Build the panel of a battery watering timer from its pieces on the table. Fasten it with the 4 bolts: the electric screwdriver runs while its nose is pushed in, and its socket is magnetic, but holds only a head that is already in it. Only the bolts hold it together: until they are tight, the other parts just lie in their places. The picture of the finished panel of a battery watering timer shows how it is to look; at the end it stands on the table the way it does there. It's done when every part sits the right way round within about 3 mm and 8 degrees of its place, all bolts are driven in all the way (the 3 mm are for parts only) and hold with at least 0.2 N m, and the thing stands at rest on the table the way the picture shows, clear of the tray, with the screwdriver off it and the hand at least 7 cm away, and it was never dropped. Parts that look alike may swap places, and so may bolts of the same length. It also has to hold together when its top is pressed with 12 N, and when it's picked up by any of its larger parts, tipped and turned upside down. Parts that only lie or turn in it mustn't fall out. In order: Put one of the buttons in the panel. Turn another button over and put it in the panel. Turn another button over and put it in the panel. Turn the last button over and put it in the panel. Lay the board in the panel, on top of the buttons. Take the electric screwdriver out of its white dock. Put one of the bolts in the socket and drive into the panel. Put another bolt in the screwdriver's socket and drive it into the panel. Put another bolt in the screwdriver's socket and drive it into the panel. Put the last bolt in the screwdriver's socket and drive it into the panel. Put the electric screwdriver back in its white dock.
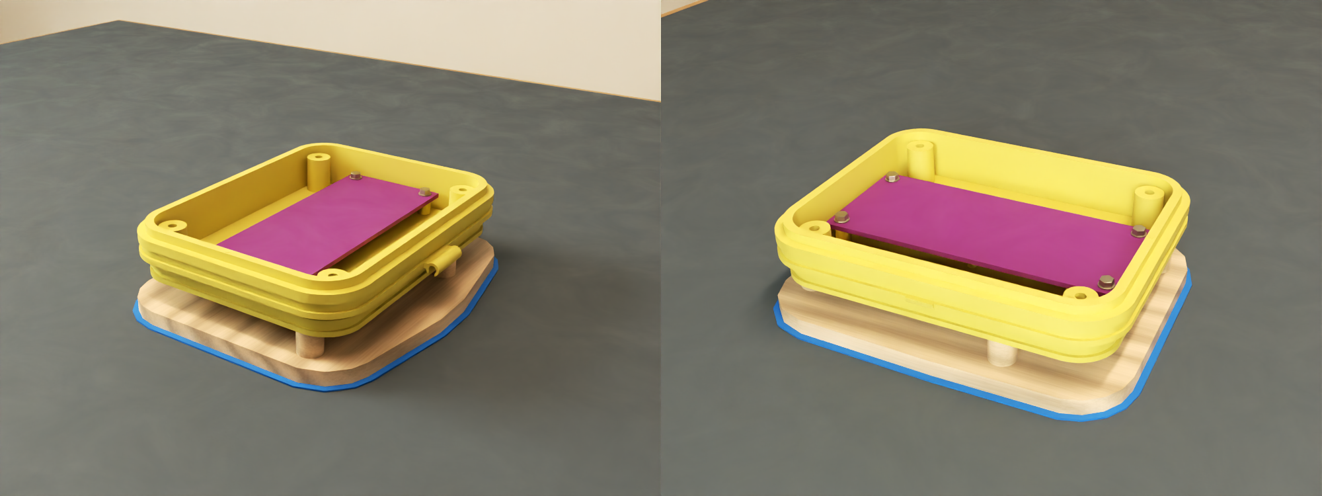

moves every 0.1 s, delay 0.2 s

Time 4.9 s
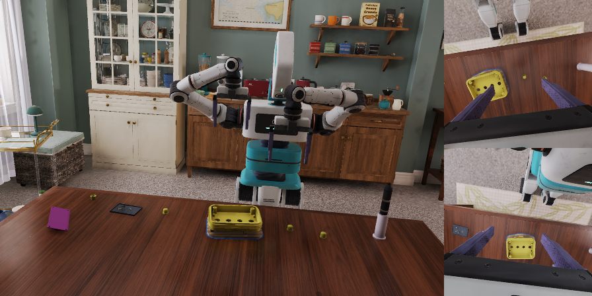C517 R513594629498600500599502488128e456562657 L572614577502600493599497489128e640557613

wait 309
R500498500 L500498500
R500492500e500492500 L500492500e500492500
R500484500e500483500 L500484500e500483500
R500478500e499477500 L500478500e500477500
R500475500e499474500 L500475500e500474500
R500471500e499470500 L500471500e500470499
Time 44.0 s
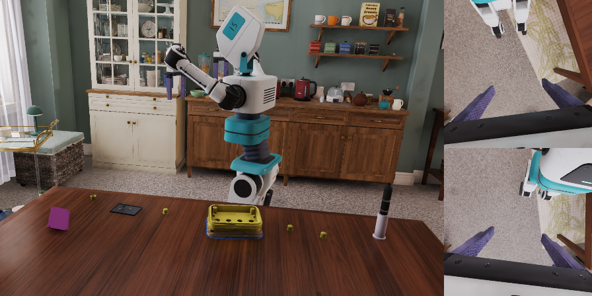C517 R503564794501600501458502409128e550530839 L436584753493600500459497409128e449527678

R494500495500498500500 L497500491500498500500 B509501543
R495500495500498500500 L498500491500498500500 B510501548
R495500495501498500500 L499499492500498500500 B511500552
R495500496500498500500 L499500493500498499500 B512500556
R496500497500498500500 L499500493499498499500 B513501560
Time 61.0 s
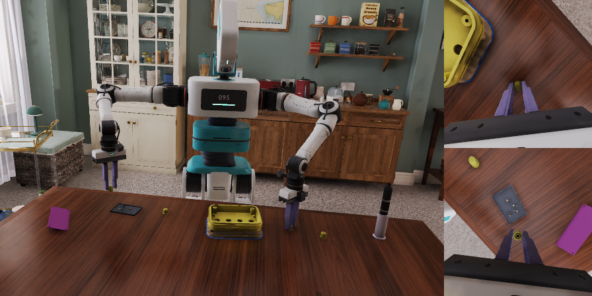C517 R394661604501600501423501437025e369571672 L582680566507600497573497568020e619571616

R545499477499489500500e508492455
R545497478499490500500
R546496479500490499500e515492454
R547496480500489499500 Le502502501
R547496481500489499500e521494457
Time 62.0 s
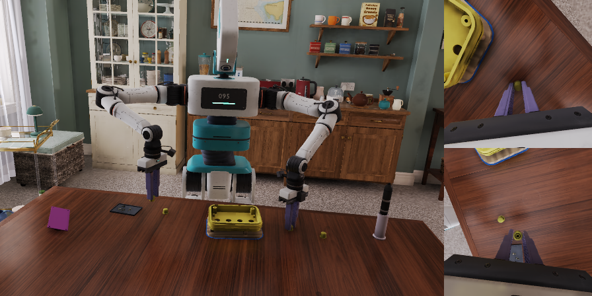C517 R444658581501600502455502411025e384566623 L582680566507600497573497568021e618570616

R552494492499489500500
R551496494500489499500
R550497494500489499500
R550498493499490499500
R550498492499490499500
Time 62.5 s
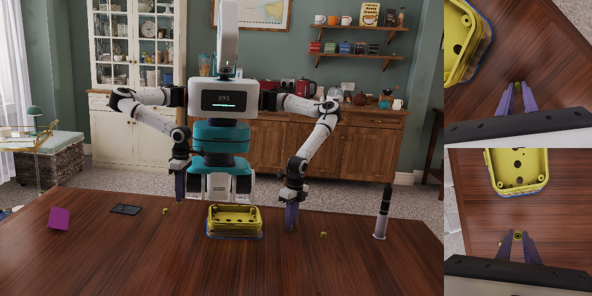C517 R472657577501600502475502403025e404565604 L582680566507600497573497568020e619571616

R550497492500489500500e544500483
R549498493500489500500
R546502494499490499500
R535511496499492499500
R523516496499495499500
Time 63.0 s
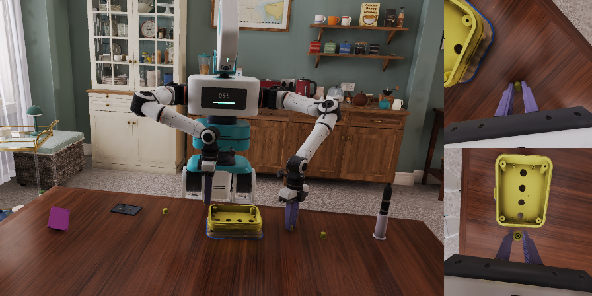C517 R499656573500600503495503400025e428566593 L582680566507600498573497568020e618569615

R511518498
R504515499
R500509500
hold
hold
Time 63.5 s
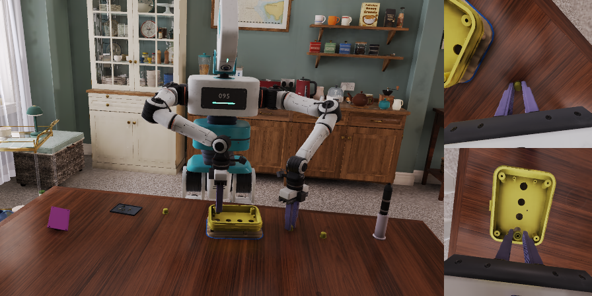C517 R507664571501600502502502400025e440572592 L582680566507600497573497568020e618570615

R500500500
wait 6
R500504500500499500500
R500512501
R501516501
R500514500
R500512500
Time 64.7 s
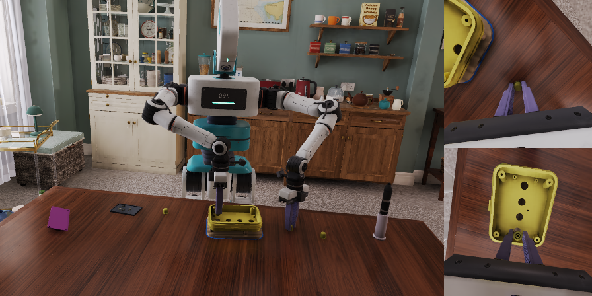C517 R507667571501600502502502400025e440574592 L582680566507600497573497568020e618570615

R500511501
R500510500
R500510501
R499507501500500500514
R500503501500500500505
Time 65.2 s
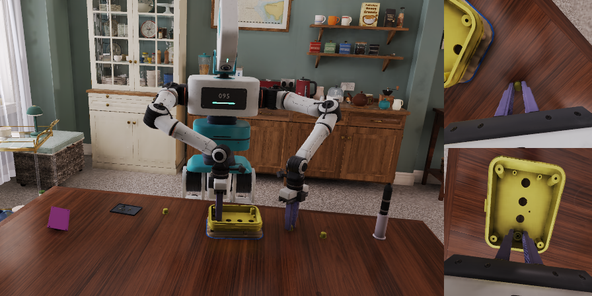C517 R507673571501600502502502400025e441578592 L582680566507600497573497568020e618570615

hold
hold
hold
hold
hold
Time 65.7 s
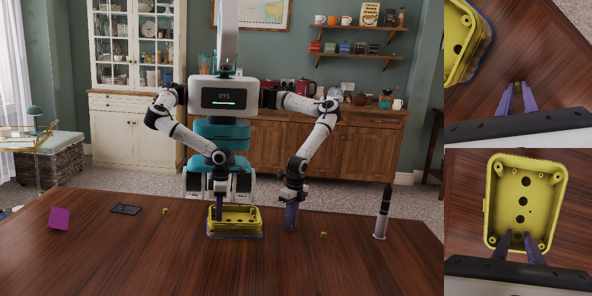C517 R507675572501600502502502400030e441579592 L582680566507600497573497568020e618570615

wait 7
R500500499 L500499500
R500491499 L500492500
R501480500 L500483500
R501466500500501499500 L498472500500499502500
R500457499500502498512 L495465500500497504500
R500458501501508493500 L487467501501492509500
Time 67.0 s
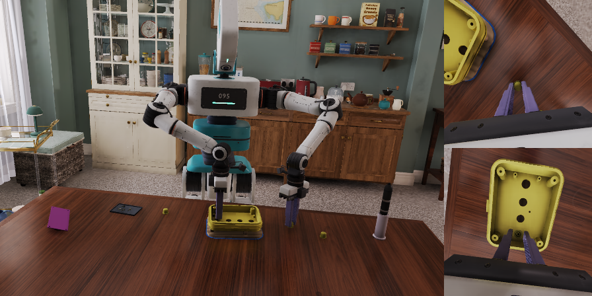C517 R508669572501600502502502400030e441576592 L582675566506600497573497568020e619568616

R501466504503516486500 L478474503501486516500
R501478505505521482500 L472481504502483520500
R501488504507523480500 L469487504504482522500
R501493505509523478500 L469489504505481522500
R501493505510522478500 L470488504506481523500
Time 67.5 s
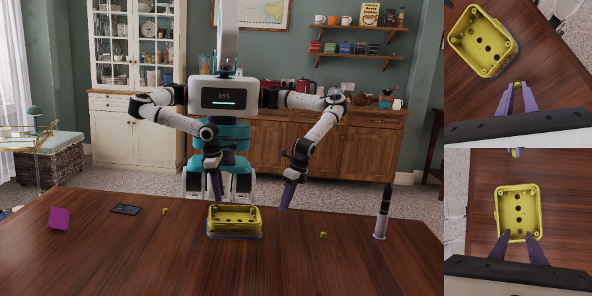C517 R509651573524597503477508403042e425569594 L572661568481598498555512583020e627564624

R501493505512522479500 L469486506508483523500e509510513
R501493505514521479500e466517522 L469486506509484523500
R500493506516519478500 L469485505511485523500
R499492506518518478500 L470485505512486524500
R499493506519517479500 L471486505513486523500
